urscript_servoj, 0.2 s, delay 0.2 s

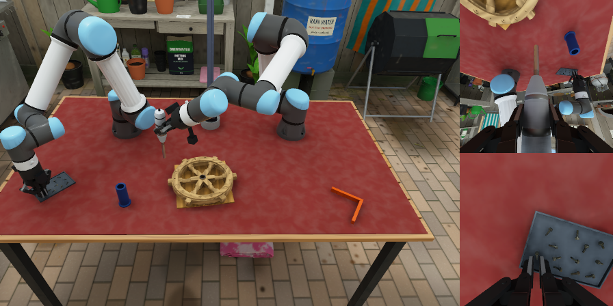R joints -43 18 120 138 89 -107, 511 -656 31, 0 1 -100, -90 44 0, 8. L joints 28 22 79 96 39 -97, 468 -158 324, -41 -66 -63, 85 -53 1, 37. Camera 1388 25 1001, -76 5 -65, 3 100 4
servoj([-0.7496, 0.3204, 2.0996, 2.4146, 1.5564, -1.8687]) # right
rq_move(230) # right
servoj([0.4868, 0.3873, 1.3724, 1.6754, 0.6879, -1.6890]) # left
rq_move(144) # left

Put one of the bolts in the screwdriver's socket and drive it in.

servoj([-0.7480, 0.3280, 2.1041, 2.4280, 1.5558, -1.8669]) # right
rq_move(228) # right
servoj([0.4862, 0.3869, 1.3709, 1.6725, 0.6869, -1.6903]) # left
rq_move(174) # left
